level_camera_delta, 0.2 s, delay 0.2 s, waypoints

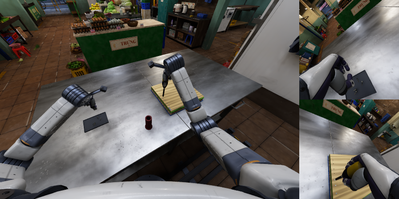R 99 411 514, -5 100 2, 17 -2 98, 27, tips 15 24 124, 24 65 125, 6 66 125, -10 43 56, -22 42 51. L -331 478 373, 0 100 1, 54 1 -84, 3, tips 18 -34 106, 18 -60 108, 7 -44 74, -10 -41 66, -22 -39 60. Base. Head 0 48. Camera 599, 0 74 67, 100 0 0

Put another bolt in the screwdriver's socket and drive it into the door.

R500499500501500500485t502529490i497486495m501488495r500500500l501499501 L501512490499466500499t500500500i500500500m500500500r500500500l500500499 B500500500 E497502
